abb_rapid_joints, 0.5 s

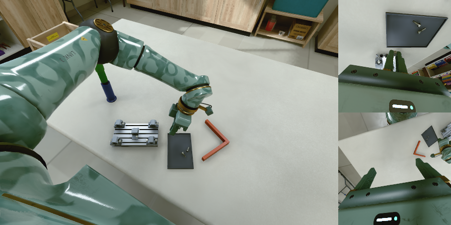R joints 133 45 -91 113 -101 127 -153, 369 -183 467, 1 0 -100, 0 100 0, 110. L joints 90 25 -119 85 -113 93 -37, 430 194 60, -29 23 -93, -90 -39 18, 8. Torso joints 337. Base. Camera 131 38 606, 53 31 -79, 50 -87 0
T_ROB_R: MoveAbsJ [133.3,44.8,-90.8,113.2,-101.3,127.3,-153.4], vmax, fine, tool0;
T_ROB_R: g_MoveTo 110.0;
T_ROB_L: MoveAbsJ [90.5,24.7,-119.5,85.2,-112.9,93.1,-36.5], vmax, fine, tool0;
T_ROB_L: g_MoveTo 8.2;
Set_torso [337.1];
Set_base [0.0,0.0,0.0];

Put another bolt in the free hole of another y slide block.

T_ROB_R: MoveAbsJ [133.4,44.8,-90.8,113.2,-101.4,127.4,-153.4], vmax, fine, tool0;
T_ROB_L: MoveAbsJ [84.8,46.4,-105.8,87.9,-92.1,84.3,-62.2], vmax, fine, tool0;
T_ROB_L: g_MoveTo 0.1;
